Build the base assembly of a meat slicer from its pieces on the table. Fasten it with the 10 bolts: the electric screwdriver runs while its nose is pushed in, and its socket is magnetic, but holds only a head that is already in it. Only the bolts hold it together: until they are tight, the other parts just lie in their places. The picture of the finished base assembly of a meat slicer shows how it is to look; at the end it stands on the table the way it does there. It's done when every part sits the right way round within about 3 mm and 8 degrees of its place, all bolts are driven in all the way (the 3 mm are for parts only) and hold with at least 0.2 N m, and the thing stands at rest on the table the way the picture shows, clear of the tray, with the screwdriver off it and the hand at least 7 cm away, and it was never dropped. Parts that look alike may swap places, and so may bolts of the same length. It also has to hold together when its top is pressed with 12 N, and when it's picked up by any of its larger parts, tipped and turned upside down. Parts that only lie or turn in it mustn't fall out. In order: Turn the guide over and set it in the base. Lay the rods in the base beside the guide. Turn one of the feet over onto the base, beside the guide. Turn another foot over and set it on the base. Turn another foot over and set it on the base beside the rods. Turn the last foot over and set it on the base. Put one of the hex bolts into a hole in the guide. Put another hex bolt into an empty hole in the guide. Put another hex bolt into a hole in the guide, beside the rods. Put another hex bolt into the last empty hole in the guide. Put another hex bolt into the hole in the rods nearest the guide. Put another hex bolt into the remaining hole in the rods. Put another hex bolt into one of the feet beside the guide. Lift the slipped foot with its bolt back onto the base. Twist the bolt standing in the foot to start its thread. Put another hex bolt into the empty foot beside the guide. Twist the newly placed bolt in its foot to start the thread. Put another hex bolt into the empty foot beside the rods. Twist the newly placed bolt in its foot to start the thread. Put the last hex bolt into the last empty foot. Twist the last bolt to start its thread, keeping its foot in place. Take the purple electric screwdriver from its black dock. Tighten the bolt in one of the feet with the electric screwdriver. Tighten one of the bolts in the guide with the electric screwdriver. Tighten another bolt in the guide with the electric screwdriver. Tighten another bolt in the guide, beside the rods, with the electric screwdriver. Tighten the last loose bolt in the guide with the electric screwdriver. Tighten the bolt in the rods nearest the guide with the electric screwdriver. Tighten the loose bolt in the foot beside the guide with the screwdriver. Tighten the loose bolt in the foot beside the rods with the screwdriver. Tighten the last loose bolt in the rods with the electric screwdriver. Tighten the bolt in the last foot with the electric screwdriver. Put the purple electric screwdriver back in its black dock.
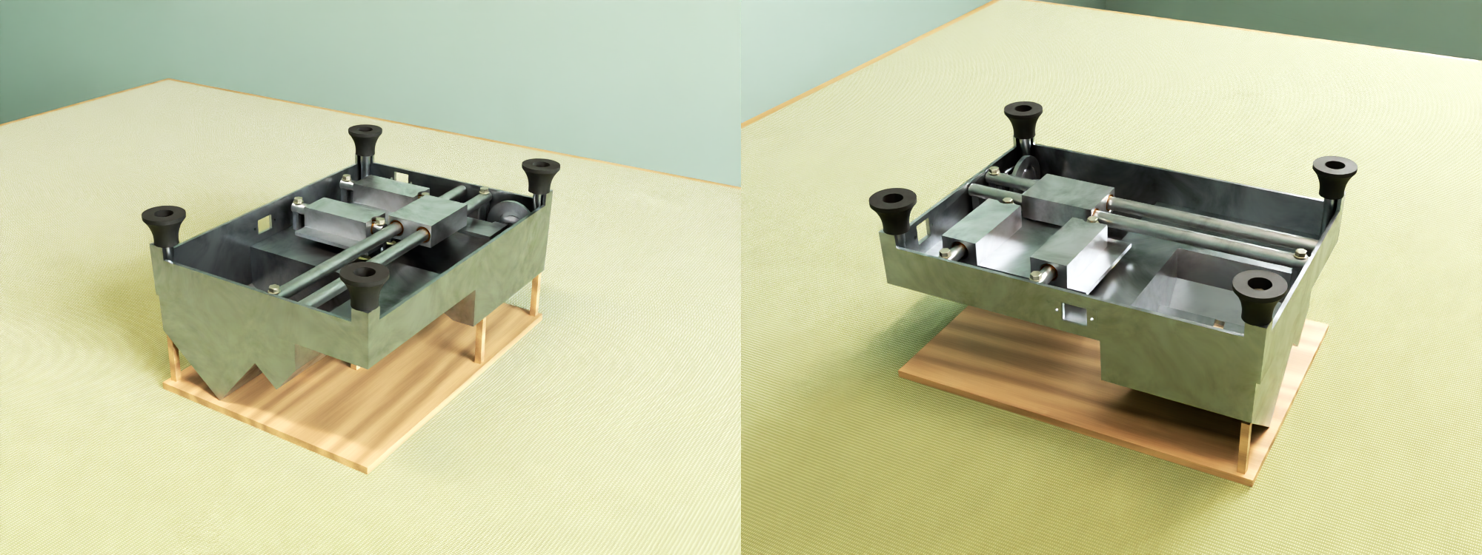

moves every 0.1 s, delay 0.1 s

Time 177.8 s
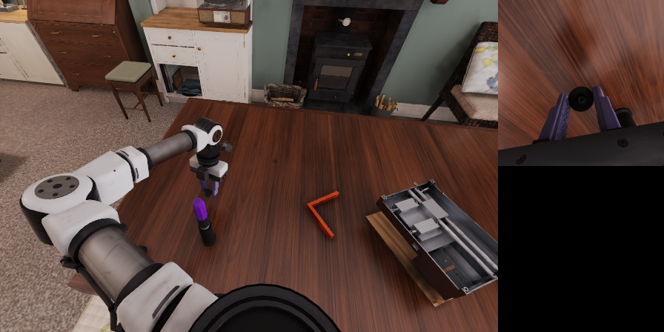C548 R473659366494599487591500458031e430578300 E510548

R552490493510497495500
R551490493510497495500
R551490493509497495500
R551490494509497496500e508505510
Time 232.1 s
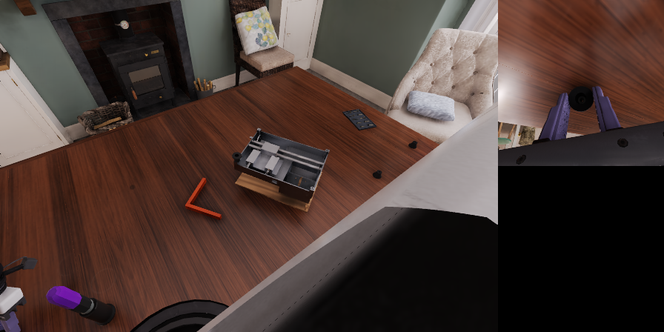C548 R354672270496589455600500491031e403579228 E465548

R504482502501500499500
R508474505502500499500
R516465508503499500500
R523459510504499500500e505477484
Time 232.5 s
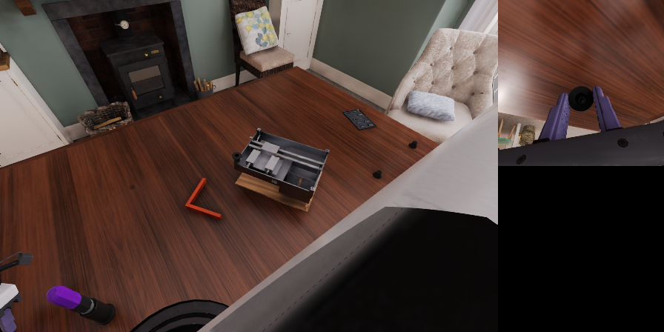C548 R357663271496590456600500491031e404572225 E465548

R526456511504499499500
R527457511504498499500
R529459513505498499500
R531463515506498499500
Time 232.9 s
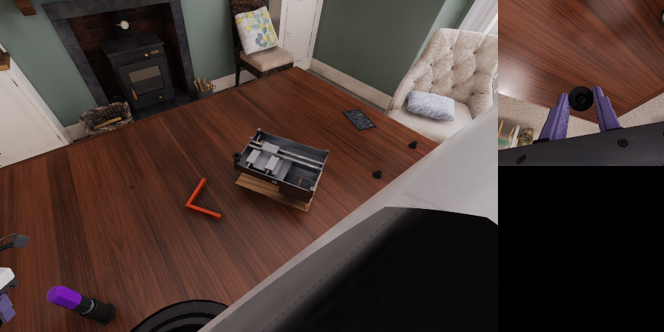C548 R368645276497593462600500493031e407562218 E465548

R535473519506498499500
R538484523507498499500
R541493528508498499500
R543498530508497499500
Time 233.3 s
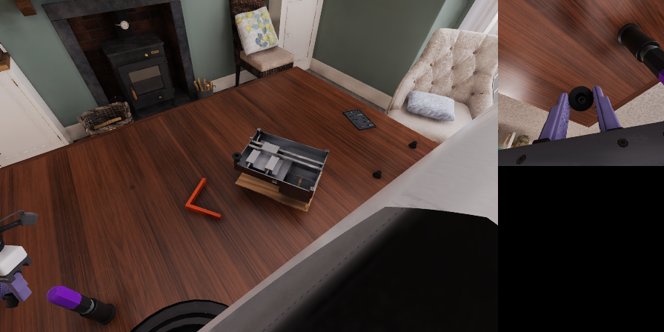C548 R383635285498596472600500496031e408558216 E465548

R545500531508497499500
R545501531509498499500
R545501531509498499500e496509507
R544501531509497499500
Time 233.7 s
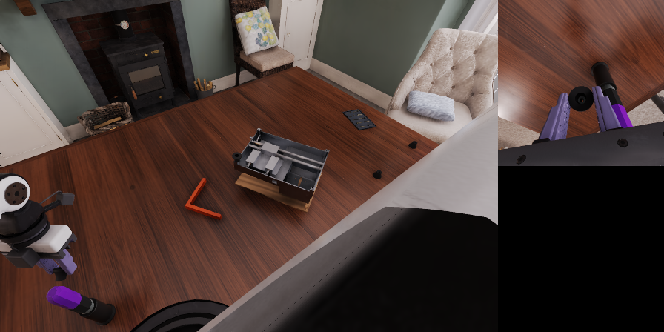C548 R405634299500599485600500500031e407559219 E465548

R545501532509498499500
R545500531509498500500
R545500531509498500500
R544500531509497500500
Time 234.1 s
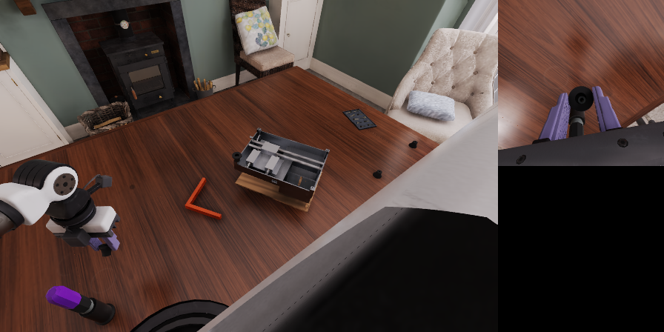C548 R424634313500600498600500503031e405561226 E465548

R544501531509497500500
R544500531509498500500
R543498531509498500500e495507535
R543498531508498500500
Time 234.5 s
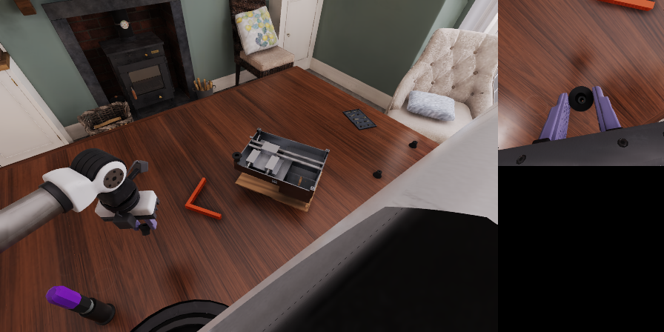C548 R442635326499599510600500507031e402564240 E465548

R544499531509498500500
R544500530509498501500
R544499529509498501500
R545499528509498501500
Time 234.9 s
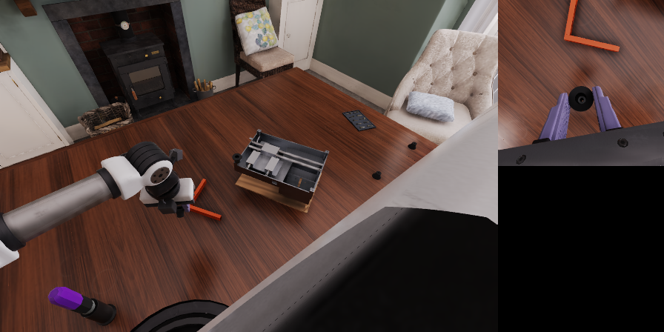C548 R461635339498597523599500510031e403566259 E465548

R546498523509497500500
R547498517509497500500
R550499511509498501500
R552500506509498502500
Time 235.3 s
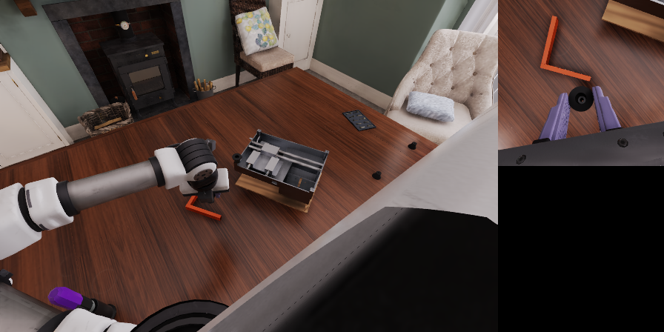C548 R479635347496594534599499514031e408568280 E465548

R553499504509498501500
R552498503509498501500
R551499503509497501500
R551499502509497501500
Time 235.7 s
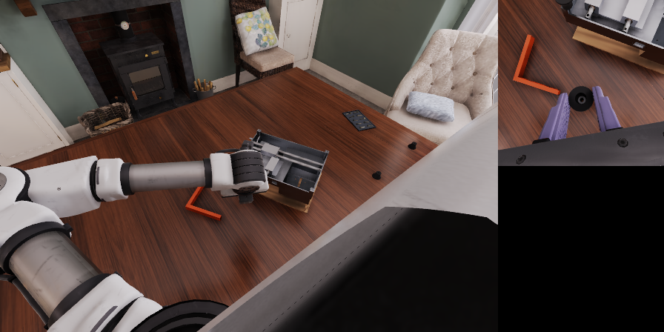C548 R504634349492588547598500517031e422570303 E465548

R551499503509498502500e551501551
R552499504509498502500
R552498507509498502500
R551498510509497502500
